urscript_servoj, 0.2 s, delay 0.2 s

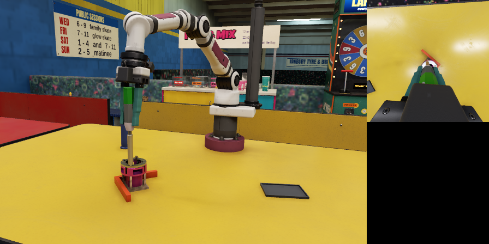R joints 17 47 55 -22 82 -32, 530 -161 199, 14 -2 -99, -16 -99 0, 28. Camera 1145 196 340, -93 -31 -20, -32 95 2
servoj([0.3029, 0.8245, 0.9686, -0.3925, 1.4352, -0.5625])
rq_move(166)

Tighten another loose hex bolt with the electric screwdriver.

servoj([0.3066, 0.8280, 0.9693, -0.3938, 1.4306, -0.5630])
rq_move(254)
